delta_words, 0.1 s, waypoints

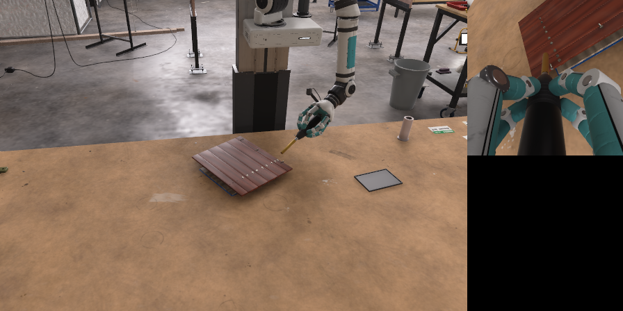R 280 730 1257, -68 47 -57, 34 88 31, 27, tips 0 -21 144, 19 -6 144, 12 17 145, -13 18 145, -22 -6 144. Base. Camera 864, 0 56 83, 100 0 0

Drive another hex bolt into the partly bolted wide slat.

R right 25 down 17 away 16 tipaway 16 ccw 12 tipleft 21 close 14t498519488i479512485m483478482r518472477l533509476 B500501500
